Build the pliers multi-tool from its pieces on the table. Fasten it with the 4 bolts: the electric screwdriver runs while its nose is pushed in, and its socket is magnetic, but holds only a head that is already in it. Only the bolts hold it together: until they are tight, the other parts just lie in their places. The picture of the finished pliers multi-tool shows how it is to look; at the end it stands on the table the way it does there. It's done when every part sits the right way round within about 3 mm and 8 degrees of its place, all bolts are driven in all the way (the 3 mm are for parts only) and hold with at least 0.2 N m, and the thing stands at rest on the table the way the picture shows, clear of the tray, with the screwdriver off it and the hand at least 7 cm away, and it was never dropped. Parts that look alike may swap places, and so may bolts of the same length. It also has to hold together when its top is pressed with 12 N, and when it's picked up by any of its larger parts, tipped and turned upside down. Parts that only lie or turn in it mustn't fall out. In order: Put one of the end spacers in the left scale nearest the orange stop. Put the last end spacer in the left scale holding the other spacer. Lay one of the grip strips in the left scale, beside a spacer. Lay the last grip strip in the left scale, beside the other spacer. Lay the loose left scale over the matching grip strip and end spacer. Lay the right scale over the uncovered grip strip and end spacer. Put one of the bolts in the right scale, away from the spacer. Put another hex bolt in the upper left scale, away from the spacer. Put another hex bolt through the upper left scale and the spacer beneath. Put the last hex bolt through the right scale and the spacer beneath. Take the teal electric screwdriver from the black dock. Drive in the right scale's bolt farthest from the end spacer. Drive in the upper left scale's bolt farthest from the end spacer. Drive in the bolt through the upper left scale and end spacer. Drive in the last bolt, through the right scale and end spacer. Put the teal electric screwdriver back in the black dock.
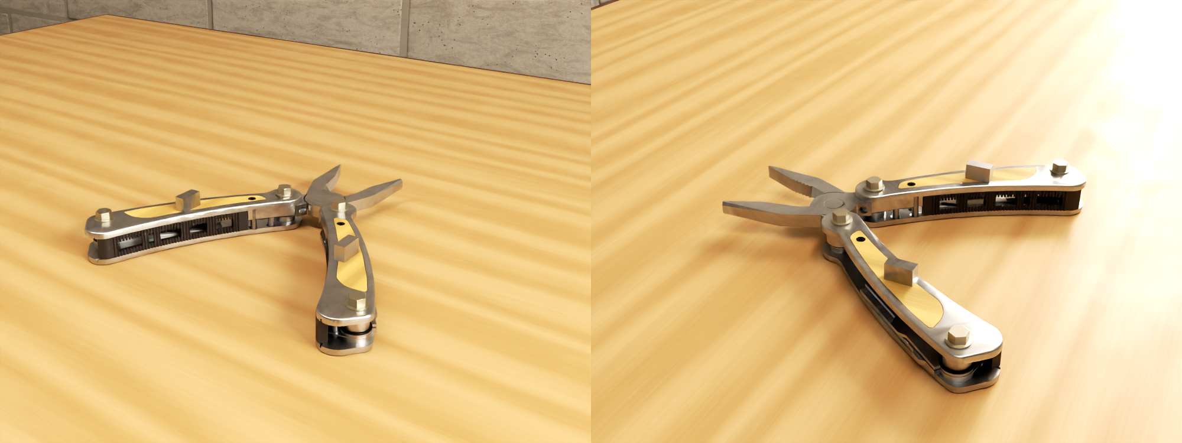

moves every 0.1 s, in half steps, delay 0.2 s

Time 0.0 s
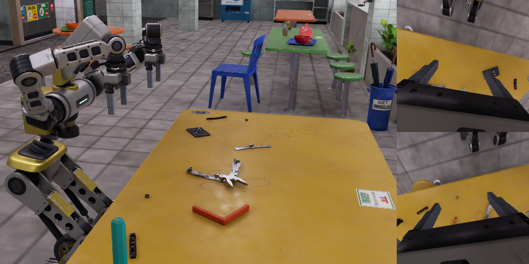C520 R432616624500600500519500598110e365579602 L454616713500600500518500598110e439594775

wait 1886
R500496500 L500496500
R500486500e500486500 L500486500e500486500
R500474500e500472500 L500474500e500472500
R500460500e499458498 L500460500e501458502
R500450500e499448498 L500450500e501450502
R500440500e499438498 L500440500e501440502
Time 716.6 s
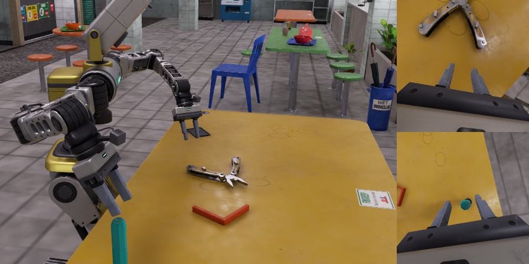C520 R461622465546588491481500402056e395598525 L495665684521587455409500458040e448601770

hold
hold
hold
hold
hold
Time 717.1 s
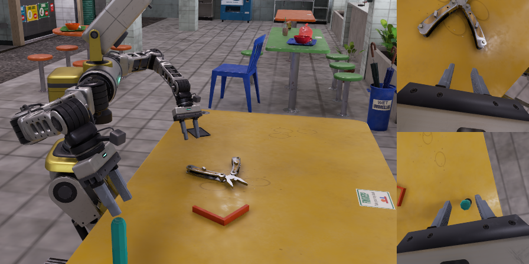C520 R461622465546588491481500402056e395598525 L495665684521587455409500458040e448601770

done
